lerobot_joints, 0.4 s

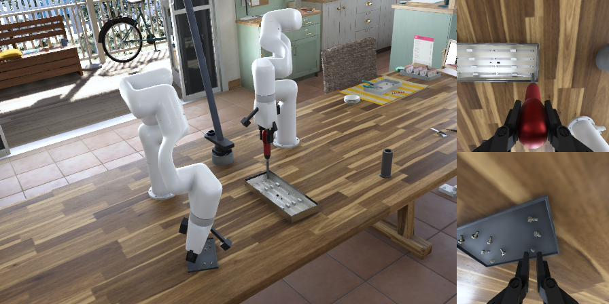R joints -13 25 5 117 -21 52 -38, 515 -444 39, -22 -22 -95, 70 -72 0, 11. L joints 31 -21 19 140 9 60 -49, 282 45 210, 0 -1 -100, -100 6 0, 35. Camera 1476 -857 920, -76 46 -46, 55 83 -8
{"right_j1.pos": -13.2, "right_j2.pos": 24.5, "right_j3.pos": 5.0, "right_j4.pos": 117.1, "right_j5.pos": -20.8, "right_j6.pos": 51.6, "right_j7.pos": -37.6, "right_grip.pos": 12, "left_j1.pos": 31.1, "left_j2.pos": -21.5, "left_j3.pos": 19.1, "left_j4.pos": 140.3, "left_j5.pos": 8.7, "left_j6.pos": 60.0, "left_j7.pos": -48.7, "left_grip.pos": 39}

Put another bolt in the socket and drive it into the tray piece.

{"right_j1.pos": -13.3, "right_j2.pos": 25.2, "right_j3.pos": 4.7, "right_j4.pos": 117.8, "right_j5.pos": -21.2, "right_j6.pos": 50.2, "right_j7.pos": -37.3, "right_grip.pos": 12, "left_j1.pos": 31.1, "left_j2.pos": -21.5, "left_j3.pos": 19.1, "left_j4.pos": 140.3, "left_j5.pos": 8.7, "left_j6.pos": 60.0, "left_j7.pos": -48.7, "left_grip.pos": 0}
